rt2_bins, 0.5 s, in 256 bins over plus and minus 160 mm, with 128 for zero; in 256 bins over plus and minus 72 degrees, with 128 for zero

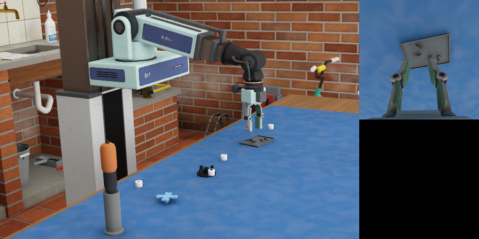R 544 8 824, 0 -1 -100, 31 95 -1, 36. Base. Camera 1461 -1806 1379, -54 80 -25, 83 55 -4

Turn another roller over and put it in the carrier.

0 115 219 126 128 128 128 162 128 128 128
